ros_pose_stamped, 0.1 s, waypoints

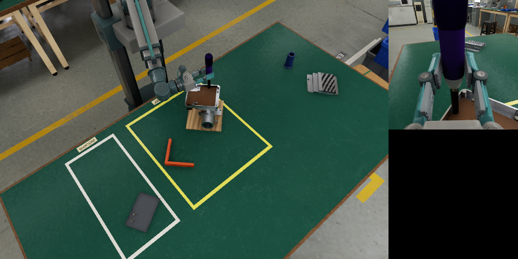R 566 41 225, 25 97 6, 97 -25 1, 29. Base. Camera 1283 -552 1185, -45 31 -84, 62 78 -5
pose: {position: {x: 0.5660, y: 0.0408, z: 0.2249}, orientation: {x: -0.540, y: -0.421, z: -0.579, w: 0.442}}
gripper: {position: 0.0287}
base: {forward: 0.0000, left: 0.0000, turn_left: 0.000}

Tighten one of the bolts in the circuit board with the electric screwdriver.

pose: {position: {x: 0.5660, y: 0.0408, z: 0.2224}, orientation: {x: -0.545, y: -0.421, z: -0.574, w: 0.444}}
gripper: {position: 0.0000}
base: {forward: 0.0000, left: 0.0004, turn_left: 0.000}
